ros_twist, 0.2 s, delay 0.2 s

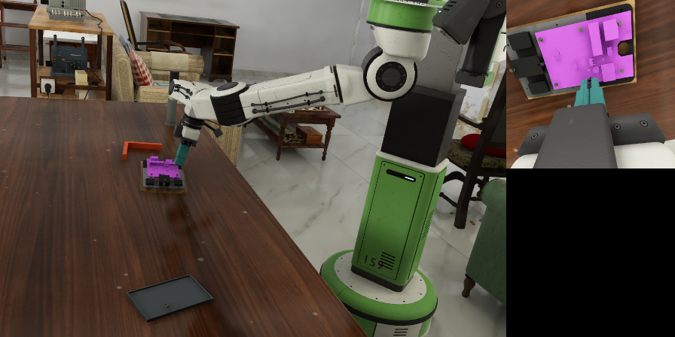R 295 -618 48, 16 -16 -97, -69 -73 0, 5. Base. Camera 1428 366 629, -79 -49 -36, -57 81 13

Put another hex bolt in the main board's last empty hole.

twist: {linear: {x: -0.001, y: 0.001, z: -0.016}, angular: {x: 0.00, y: 0.00, z: 0.00}}
gripper: {position: 0.000}
cmd_vel: {linear: {x: 0.000, y: 0.000}, angular: {z: 0.00}}
